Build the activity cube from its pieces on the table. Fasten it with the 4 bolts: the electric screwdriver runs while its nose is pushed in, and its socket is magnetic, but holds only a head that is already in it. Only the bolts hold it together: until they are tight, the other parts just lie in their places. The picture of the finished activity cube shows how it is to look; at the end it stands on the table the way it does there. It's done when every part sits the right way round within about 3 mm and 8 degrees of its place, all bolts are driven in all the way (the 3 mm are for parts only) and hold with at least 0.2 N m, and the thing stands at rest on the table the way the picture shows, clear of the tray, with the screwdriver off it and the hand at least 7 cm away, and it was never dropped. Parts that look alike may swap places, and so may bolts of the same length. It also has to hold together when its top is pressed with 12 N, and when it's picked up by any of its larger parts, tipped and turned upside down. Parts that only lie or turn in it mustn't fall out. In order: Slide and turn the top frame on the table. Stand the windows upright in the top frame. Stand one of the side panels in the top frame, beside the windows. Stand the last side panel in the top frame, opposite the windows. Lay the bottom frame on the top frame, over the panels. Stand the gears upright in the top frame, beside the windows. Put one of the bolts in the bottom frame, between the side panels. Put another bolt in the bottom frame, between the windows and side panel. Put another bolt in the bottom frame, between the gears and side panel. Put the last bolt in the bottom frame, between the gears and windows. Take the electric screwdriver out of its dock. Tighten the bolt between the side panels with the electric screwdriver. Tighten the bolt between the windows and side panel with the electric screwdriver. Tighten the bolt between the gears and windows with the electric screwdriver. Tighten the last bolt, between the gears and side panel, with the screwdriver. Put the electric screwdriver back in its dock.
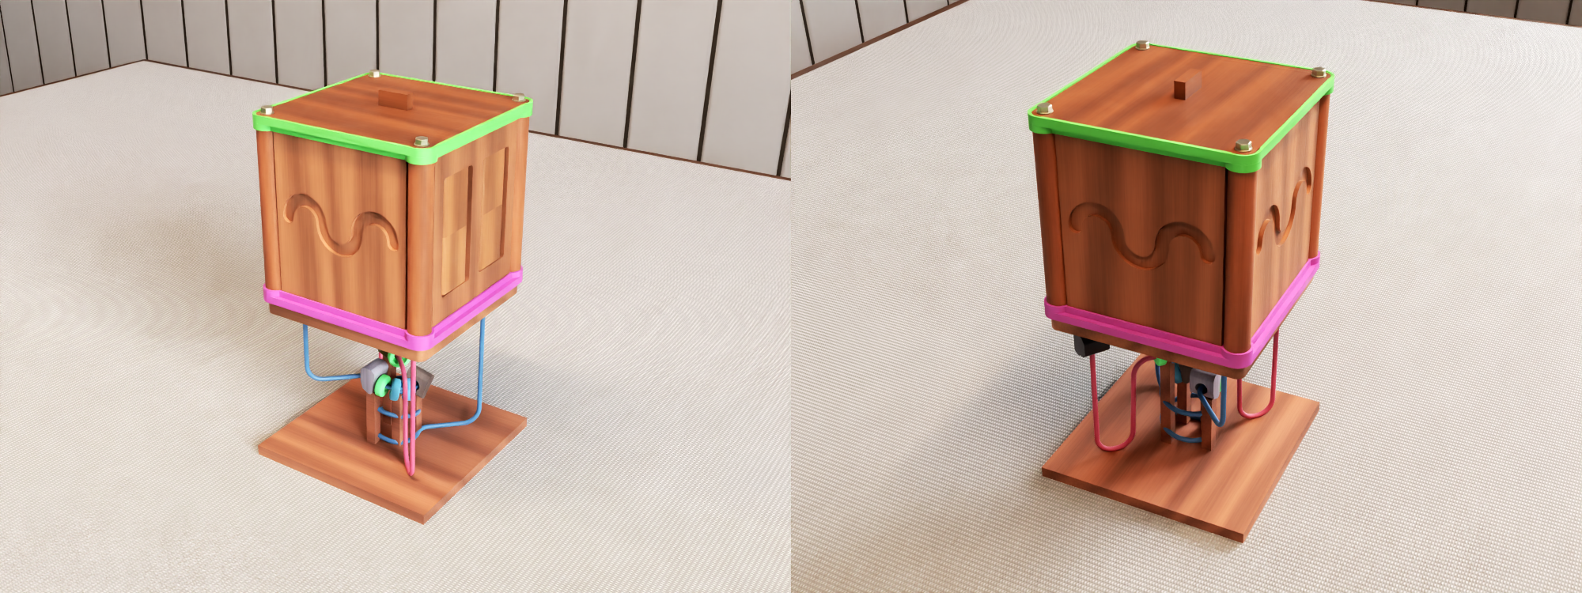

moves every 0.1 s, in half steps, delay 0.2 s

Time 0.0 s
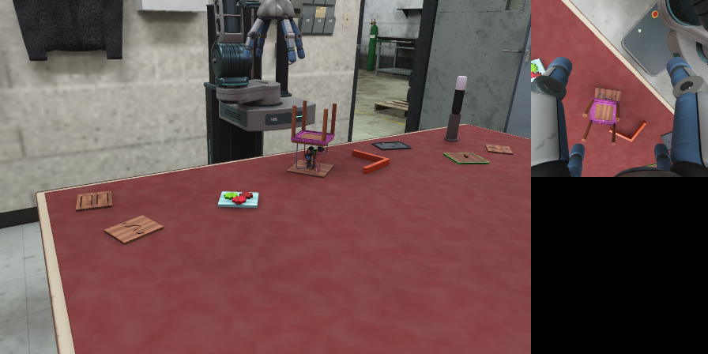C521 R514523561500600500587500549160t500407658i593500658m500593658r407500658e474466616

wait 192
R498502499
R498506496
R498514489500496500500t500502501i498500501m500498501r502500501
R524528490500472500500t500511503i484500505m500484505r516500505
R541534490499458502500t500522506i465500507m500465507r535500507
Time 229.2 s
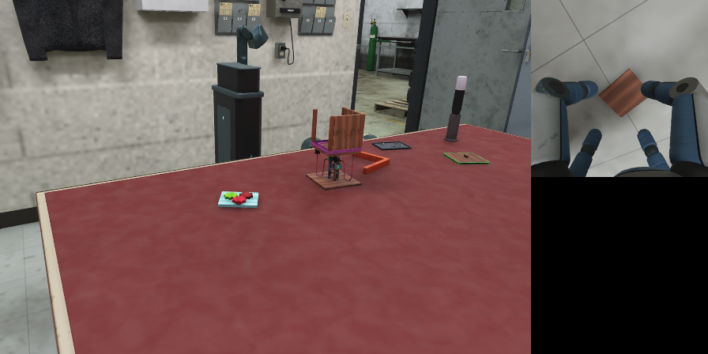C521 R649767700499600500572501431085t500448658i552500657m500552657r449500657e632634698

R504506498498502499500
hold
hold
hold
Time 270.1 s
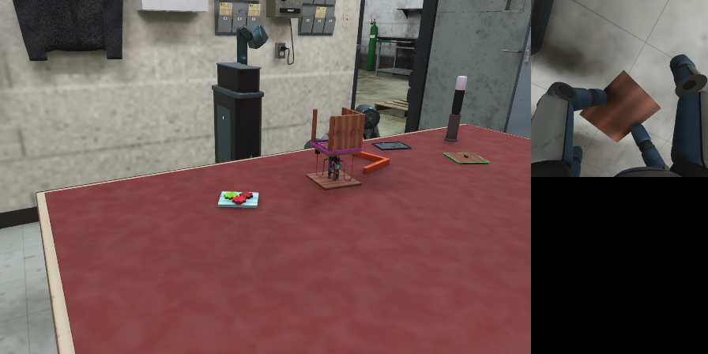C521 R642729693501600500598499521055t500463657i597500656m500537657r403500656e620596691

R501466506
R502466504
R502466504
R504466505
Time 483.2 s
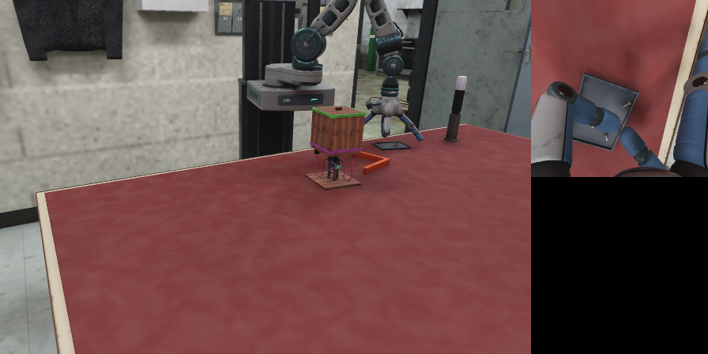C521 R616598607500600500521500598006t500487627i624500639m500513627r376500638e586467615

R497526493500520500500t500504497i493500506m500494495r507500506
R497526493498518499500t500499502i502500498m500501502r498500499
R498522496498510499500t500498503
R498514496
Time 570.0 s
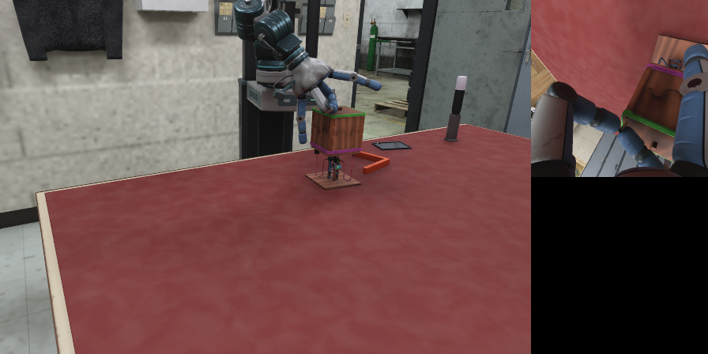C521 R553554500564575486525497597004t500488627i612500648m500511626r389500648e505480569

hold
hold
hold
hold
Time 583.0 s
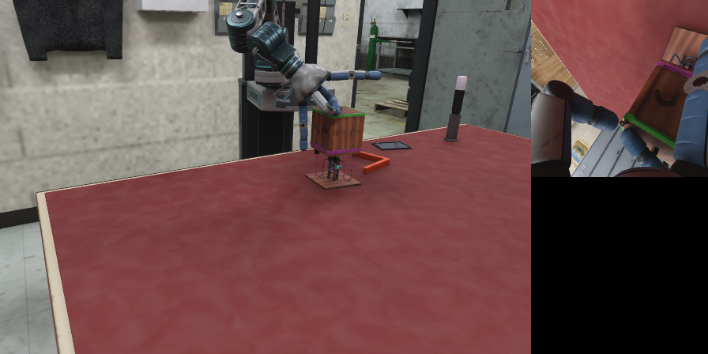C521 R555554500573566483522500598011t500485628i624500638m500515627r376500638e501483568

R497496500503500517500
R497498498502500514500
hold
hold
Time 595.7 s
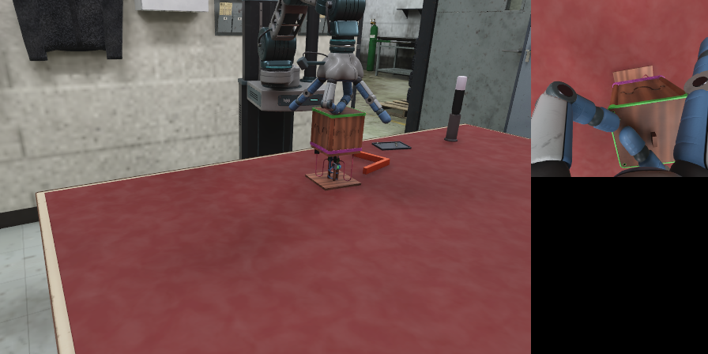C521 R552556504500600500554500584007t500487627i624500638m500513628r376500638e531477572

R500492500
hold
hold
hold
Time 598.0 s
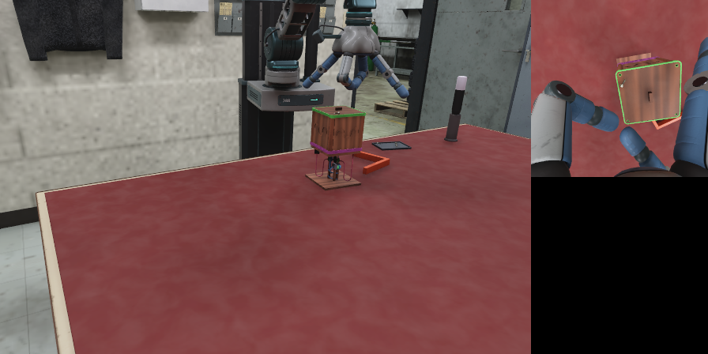C521 R560542503500600500554500584009t500486628i624500638m500514628r376500638e538476572

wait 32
R498500499500498500500
R496502499500496500500t500501500m500499500
R488510499500490500500t500501499i499500501m500498498
R483520500500484500500t500501500i500500499m500499500
R480526501500480500500i500500499
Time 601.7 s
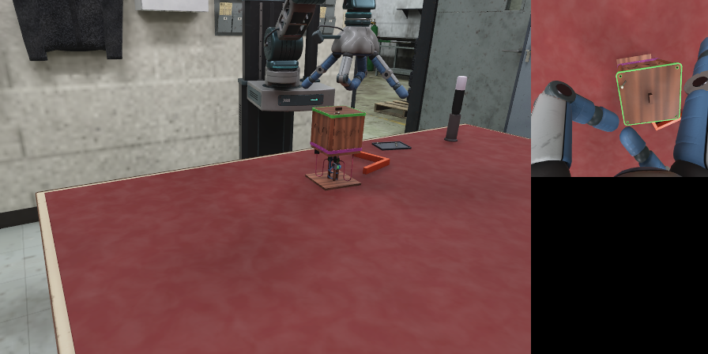C521 R559542503500600500552500585009t500486627i624500638m500514628r376500638e537476572

R480528501500480500500i501500499
R484524501500486500500
R490518500500494500500
R497510500
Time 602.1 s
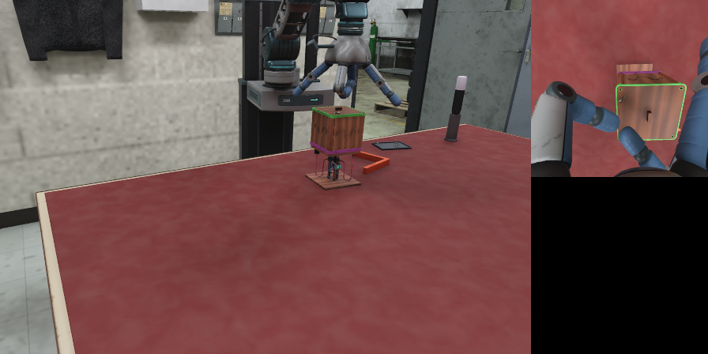C521 R556547503500600500541500591007t500487627i624500638m500513628r376500638e535476572

R500504500
hold
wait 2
Re509494504
hold
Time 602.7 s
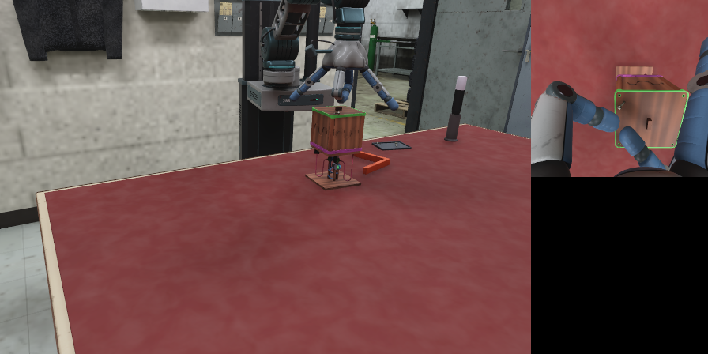C521 R554550503500600500538500592007t500487627i624500638m500513628r376500638e534476572

hold
hold
R500500500500498500500
hold
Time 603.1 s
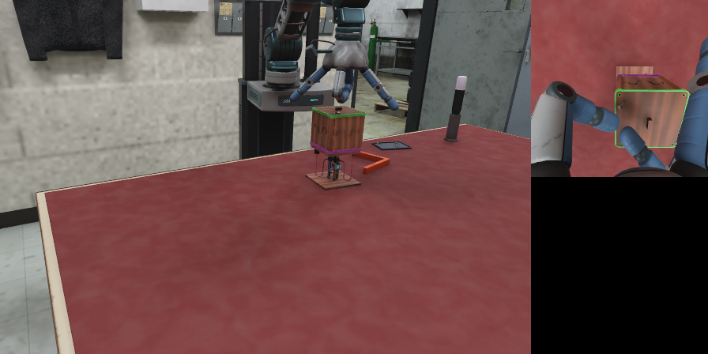C521 R555550503500600500538500592007t500487627i624500638m500513628r376500638e535476572

R500500500
hold
hold
hold
hold
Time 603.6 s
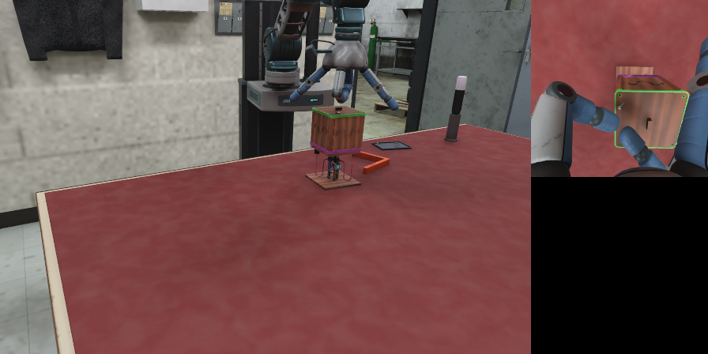C521 R555550503500600500538500593007t500487627i624500638m500513628r376500638e535476572

R498504499
R496508499
R490516500500502500500
R487524501
R488526499
R491524499
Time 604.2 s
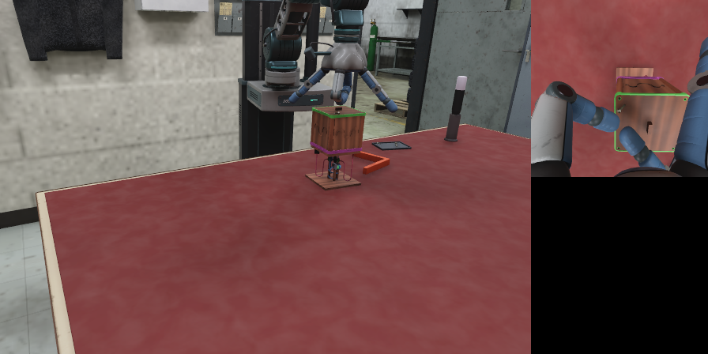C521 R553551503500600500538500592007t500487627i624500638m500513628r376500638e534476572

R493518500
R497512500
R500508500
R500506500
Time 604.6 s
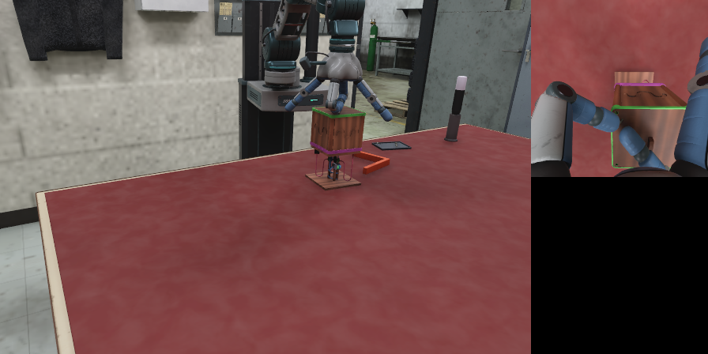C521 R551556503500600500538500592007t500487627i624500638m500513628r376500638e533477571

hold
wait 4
Rt500505501m500495501
Rm500495500
Rt500505500m500495500
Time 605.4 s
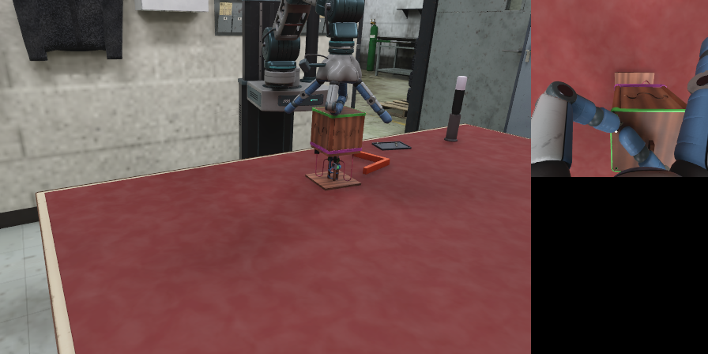C521 R551557503500600500538500592006t500487627i624500638m500513627r376500638e533477571

Rt500500499i499500501m500499500
Rt500501500i498500502r501500501
Ri497500503
Rt500500501
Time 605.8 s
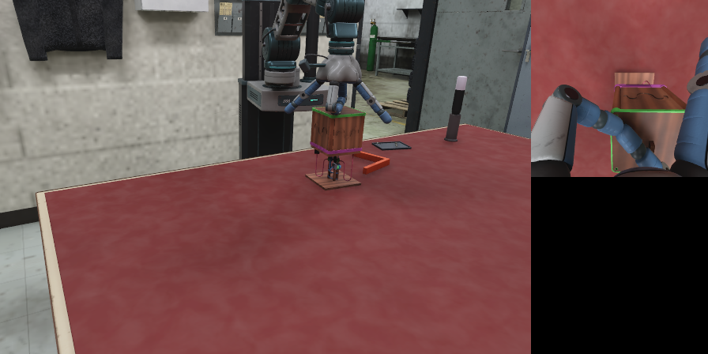C521 R551557503500600500538500592000t500492627i624500638m500508627r376500638e533477571

Ri499500501r501500501
hold
hold
hold
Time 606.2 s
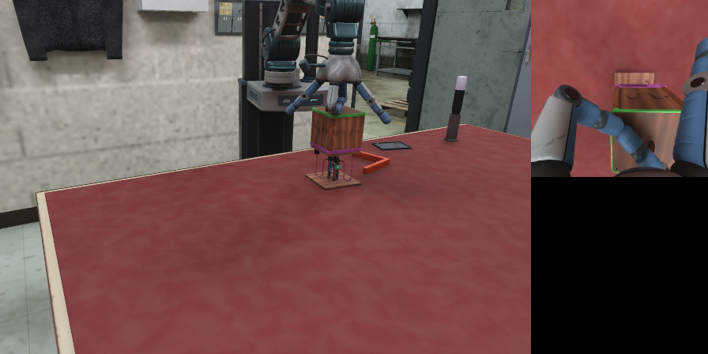C521 R551558503500600500538500592000t500493627i622500640m500508627r378500640e533477571

Rm500499500
Rt500501499i498500501m500497498r502500502
Ri496500504r505500504
Ri493500505r506500505
Rt500502499i493500505r506500505
Rt500502499i493500505r507500505
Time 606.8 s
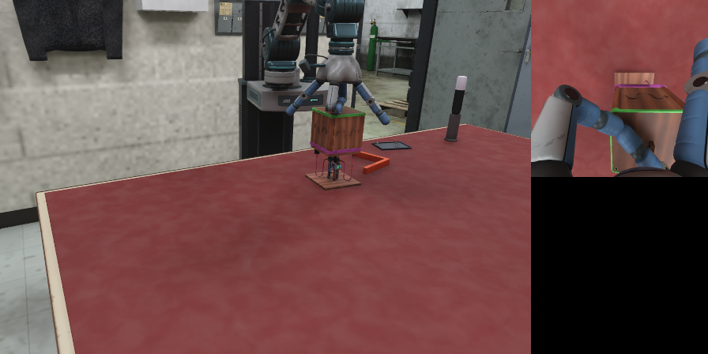C521 R551558503500600500538500592000t500493626i619500642m500507626r381500643e533477571

R500498500i493500505r507500505
R500496500i493500505m500497498r506500504
R500490500i493500505r507500504
R500484500i493500504m500498499
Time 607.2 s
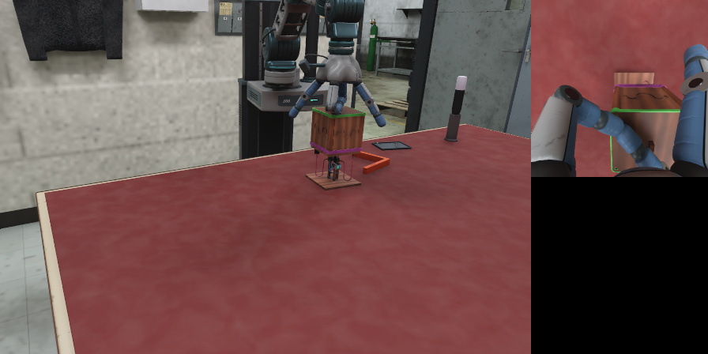C521 R551557503500600500538500592000t500493626i610500649m500507626r389500649e533477571

R500480500t500502499i497500502m500498498r505500503
R500480500i498500501r506500503
R500478500i498500501m500497498r506500503
R500482500
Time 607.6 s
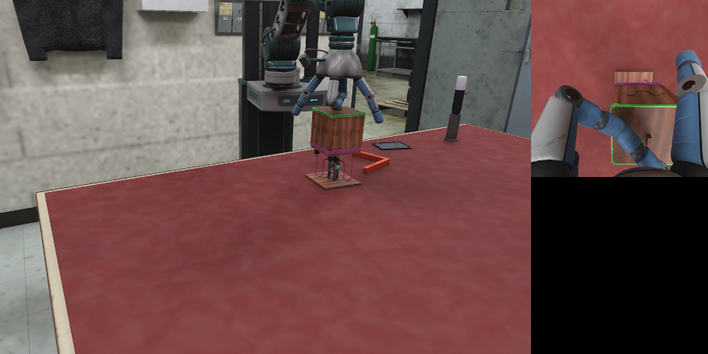C521 R551554503500600500538500592000t500494626i604500653m500506626r395500652e533476572

R500488500i498500501r504500502
R501494498i498500501
Ri498500501
Ri498500501
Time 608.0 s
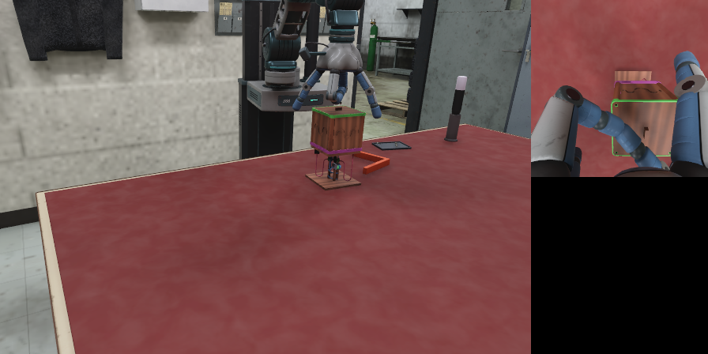C521 R551551503500600500538500592000t500494627i602500654m500506627r401500655e533475572

hold
Ri498500501e509492504
hold
R502500501499500502500
hold
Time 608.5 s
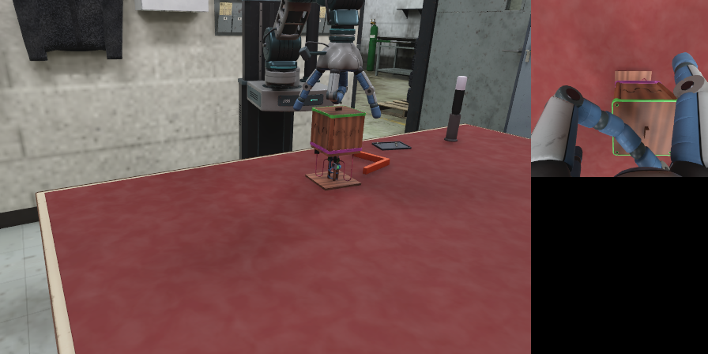C521 R551551503500600500538500592000t500494627i600500655m500506627r402500656e534475572

hold
R500498500
R500496500500506500500
R499494502500516500500
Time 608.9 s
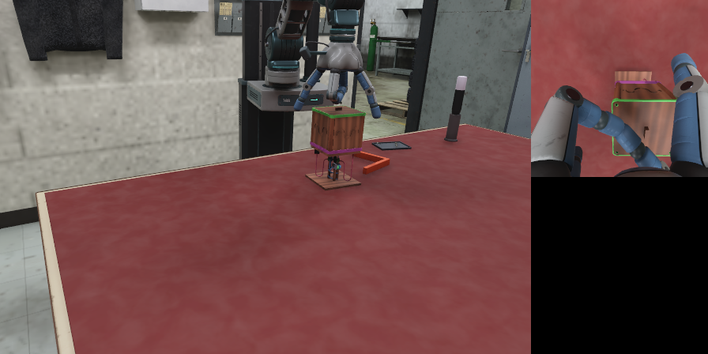C521 R551551503500600499538501592000t500494627i599500656m500506627r402500656e535474573

R502488504500528500500
R504484505500542500500
R503482507500552500500
R503482510500558500500
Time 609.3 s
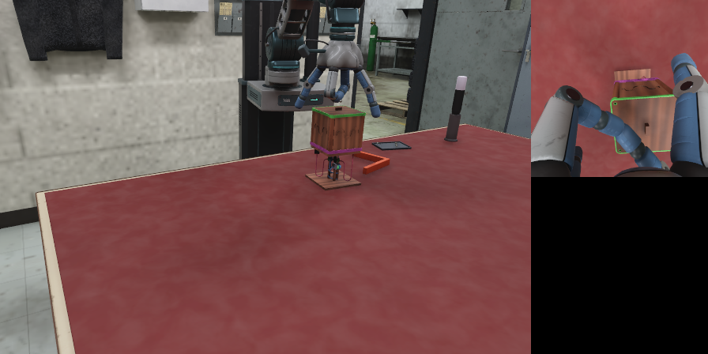C521 R551549503500600499549501587000t500494627i599500656m500506627r402500656e535474573

R504484512500560500500
R505486513500560500500
R505488513500560500500
R505490513503562500500
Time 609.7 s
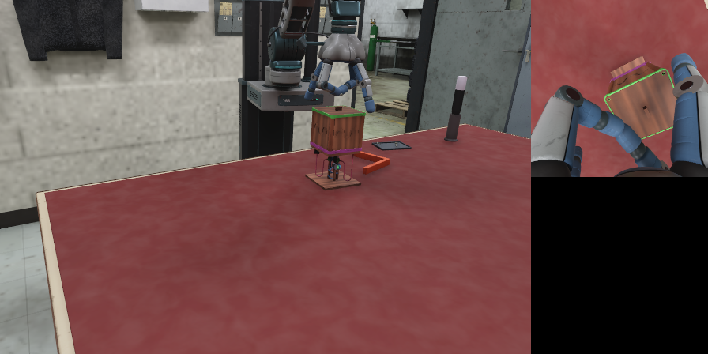C521 R552545505500600499580501560000t500494627i599500656m500506627r402500656e536471576

R505494513503562500500
R504498515500560500500
R504500515500560500500
R506502516500560500500
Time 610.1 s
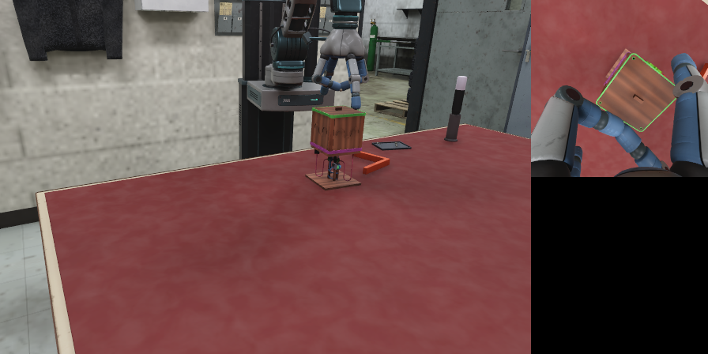C521 R553543508500600500598500518000t500494627i599500656m500506627r402500656e538469578

R505506513500560500500
R504508515500562500500
R505512513500562500500
R505516513502562501500
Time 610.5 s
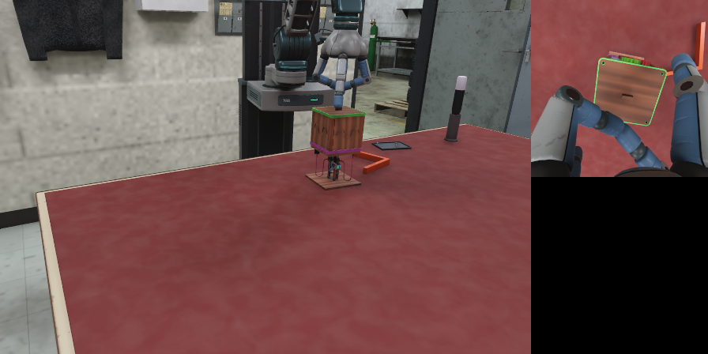C521 R554544511500600500596500473000t500494627i599500656m500506627r402500656e539466581

R506520512502560501500
R503522510500560500500
R503522510500556500500
R503522507500552500500
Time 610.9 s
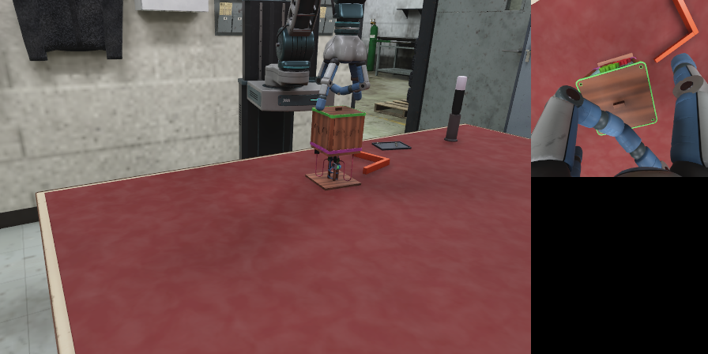C521 R555547514499600500574501433000t500494627i599500656m500506627r402500656e541465583

R502518504500540500500
R500512503498526499500
R499506502498512499500
R500502500500504500500
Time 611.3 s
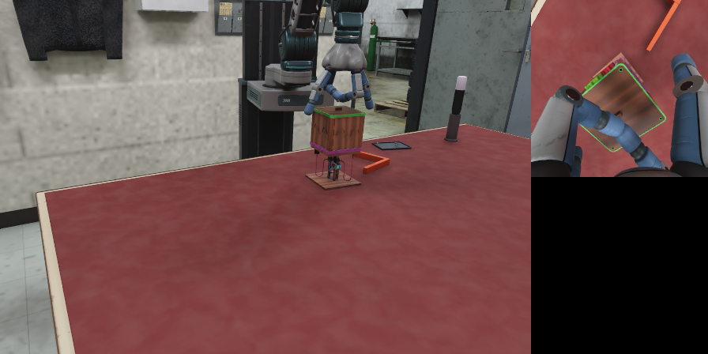C521 R556552516499600500544501410000t500494627i599500656m500506627r402500656e543466583

R500500500
hold
hold
hold
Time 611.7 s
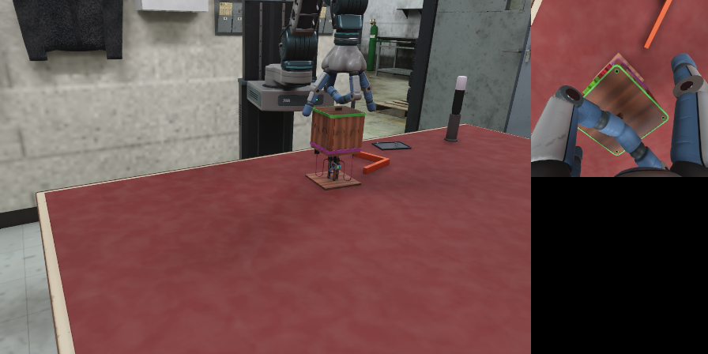C521 R556553516500600500538500408000t500494627i599500656m500506627r402500656e543465583

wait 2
R500502500
R500506500
R500508500
R499510502
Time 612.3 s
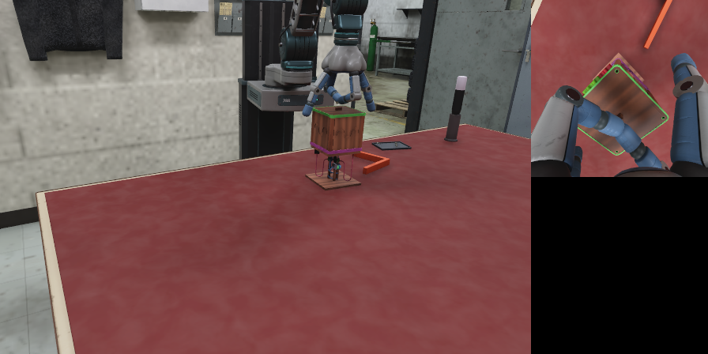C521 R556553516500600500539500408000t500494627i599500656m500506627r402500656e543466583

R499508502
R500506500
R500502500
R500500500498500499500
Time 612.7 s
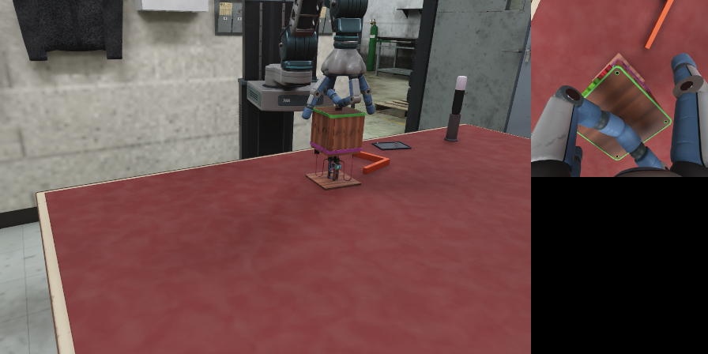C521 R556555516500600500539500408000t500494627i599500656m500506627r402500656e543466583

Rt500501499i501500499m500498498r498500499
Ri503500498r496500498
Ri504500497r495500497
Ri503500498
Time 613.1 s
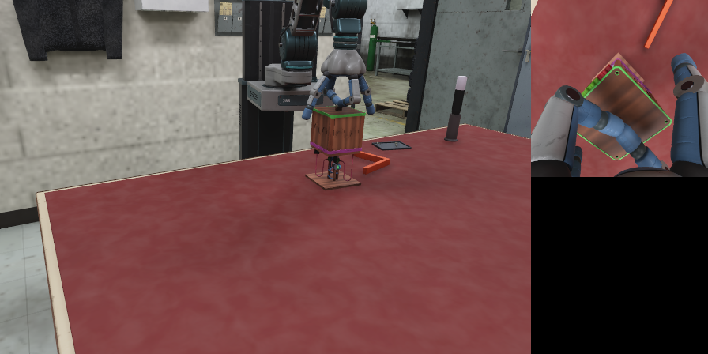C521 R556555516500600499539499408000t500494627i599500655m500506627r401500655e543466583

Ri500500501m500499500r501500500
Rt500499500i497500502m500501500r503500502
Rt500497500m500503500r503500502
Rt500495500m500506500
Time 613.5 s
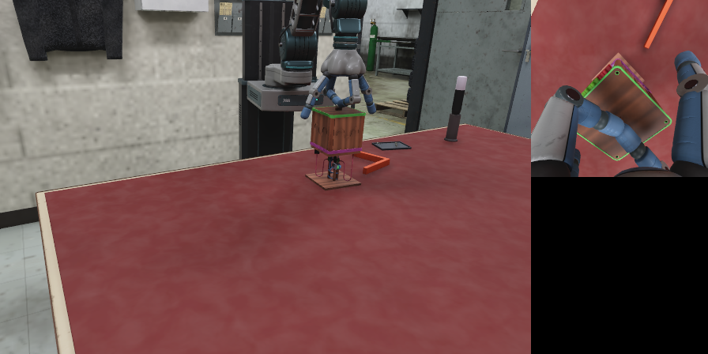C521 R556555516500600499539500408000t500494627i602500654m500506627r399500654e543466583

Rt500492500i511500494m500508500r490500494
Ri515500491m500506501r484500490
Rt500497501i518500488r483500489
Ri514500489r485500489
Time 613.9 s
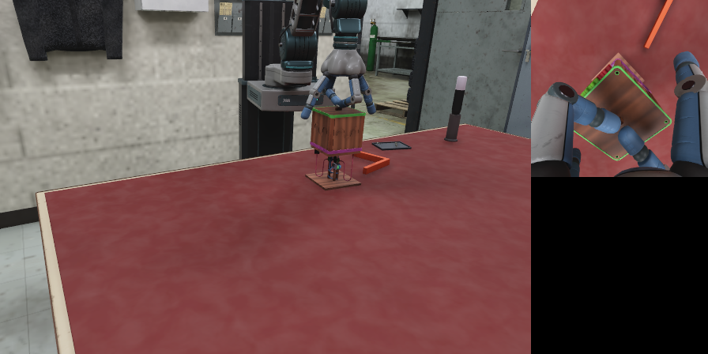C521 R556555516500600499539500408007t500487627i605500652m500513627r396500652e543466583

R498500499501502498500i510500492
R496502499502502497500i506500495r494500495
R492504497503500492500r497500497
R491504496504500491500i502500498r498500498
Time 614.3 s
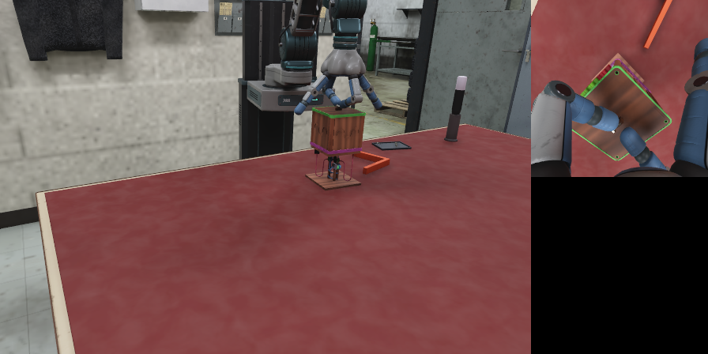C521 R556555516501600500538500407010t500485628i622500640m500515627r379500641e543466583

R491504496504500491500i501500499
R494506498503500492500
hold
R498504499
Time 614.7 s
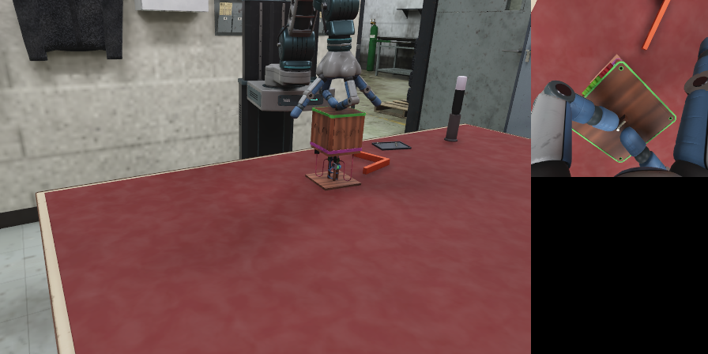C521 R554556515507600503538500408010t500485628i624500638m500515627r377500638e539467581

hold
hold
hold
hold
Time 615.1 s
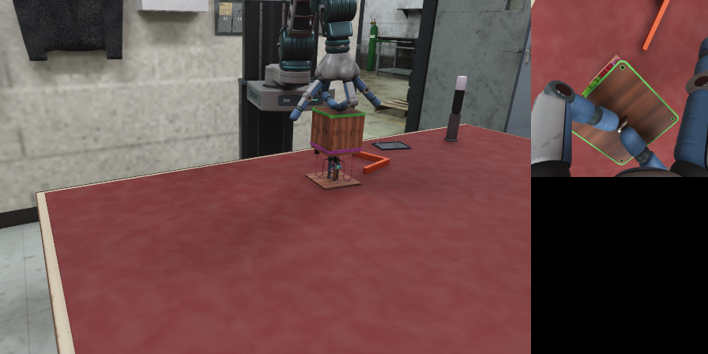C521 R554557515508600503538500407010t500485628i624500638m500515627r377500638e538467580

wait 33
Rt500501499m500499499
R502500501496500502500i497500503m500498499r503500503
R500500503494500501500t500501499i495500505r504500504
R500500503i494500505r505500505
Rt500501499i496500503r507500505
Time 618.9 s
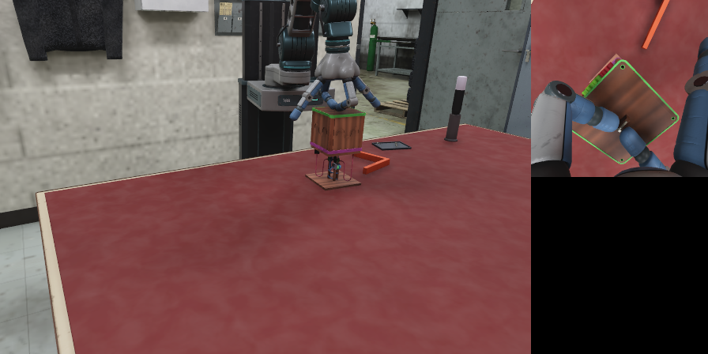C521 R554557515507600501538498408008t500486627i623500639m500514627r378500640e539467580

Rt500501500i497500502r504500503
Ri495500504r503500502
Ri494500504r504500503
Rm500499500
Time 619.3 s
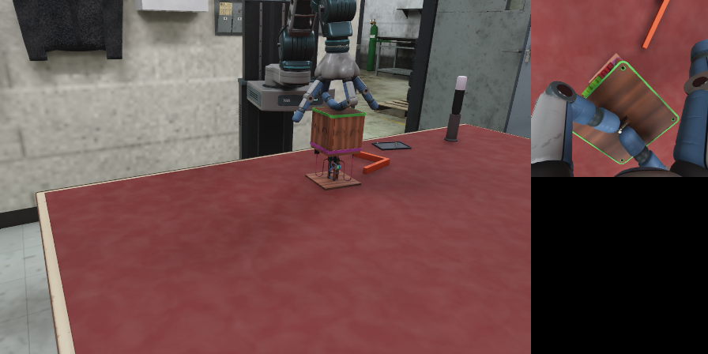C521 R554557515507600501538498408007t500487626i617500644m500513626r384500645e539466581

hold
Rt500501500r502500501
hold
hold
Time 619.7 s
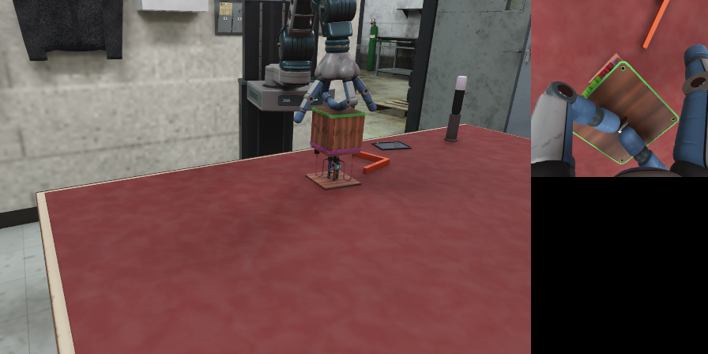C521 R554557515507600501538498408006t500487627i611500648m500512626r388500647e539466581

Rm500499500
Rm500499499
hold
hold
